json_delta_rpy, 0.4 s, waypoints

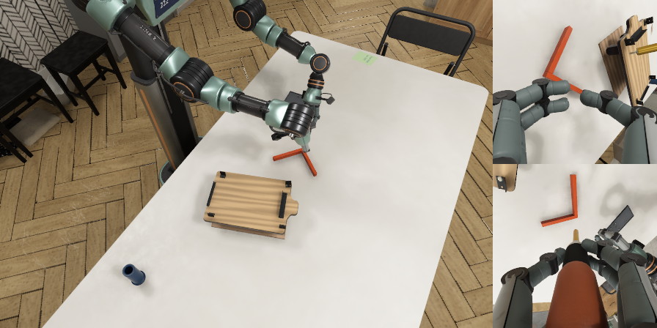R 607 -90 257, -9 47 -88, -69 61 40, 18, tips 0 -18 145, 12 16 146, -12 18 145. L 565 59 128, 14 -66 -74, -22 -75 63, 11, tips 0 14 130, 12 -13 131, -12 -14 130. Base. Camera 828 -720 1088, -32 45 -83, 86 52 -5

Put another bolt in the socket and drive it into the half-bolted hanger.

{"right": {"position": {"x": 14.7, "y": -72.9, "z": -15.0}, "rotation": {"roll": -22.3, "pitch": -3.4, "yaw": 0.6}, "grip": 0.03, "thumb": {"thumb_x": 0.0, "thumb_y": 32.4, "thumb_z": -17.5}, "index": {"index_x": 0.0, "index_y": -22.9, "index_z": -11.0}, "middle": {"middle_x": 0.0, "middle_y": -27.1, "middle_z": -13.9}}, "left": {"position": {"x": -37.8, "y": 82.3, "z": -50.0}, "rotation": {"roll": 16.2, "pitch": 17.5, "yaw": 29.3}, "thumb": {"thumb_x": 0.0, "thumb_y": -0.5, "thumb_z": 0.3}, "index": {"index_x": 0.0, "index_y": -0.1, "index_z": 0.1}, "middle": {"middle_x": 0.0, "middle_y": -0.1, "middle_z": -0.1}}, "base": {"forward": -0.1, "left": 0.0, "turn_left": 0.0}}
